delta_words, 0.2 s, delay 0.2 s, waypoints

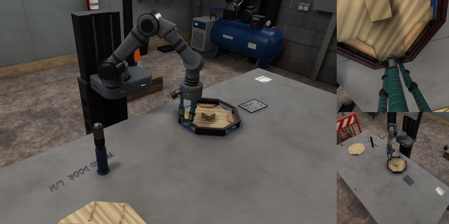R 120 669 1024, 0 100 0, 95 0 -32, 39. Base. Camera 715, 2 52 85, 100 -4 0

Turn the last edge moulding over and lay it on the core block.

R up 1 cw 1 open 4 B500501500
